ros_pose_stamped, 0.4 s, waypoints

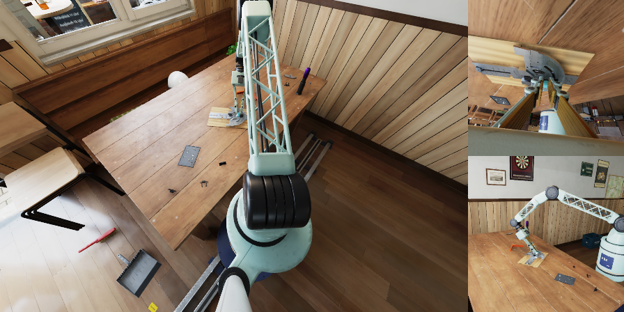R 558 -538 816, -36 54 -76, -83 -56 0, 13. Base. Head -50 57. Camera 25 156 1571, 35 -42 -84, -77 -64 0
pose: {position: {x: 0.5576, y: -0.5379, z: 0.8156}, orientation: {x: -0.829, y: 0.441, z: 0.305, w: 0.161}}
gripper: {position: 0.0129}
base: {forward: 0.0000, left: 0.0000, turn_left: 0.000}
head: {pan: -0.877, tilt: 0.998}

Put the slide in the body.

pose: {position: {x: 0.5576, y: -0.5378, z: 0.8108}, orientation: {x: -0.829, y: 0.441, z: 0.304, w: 0.161}}
gripper: {position: 0.0000}
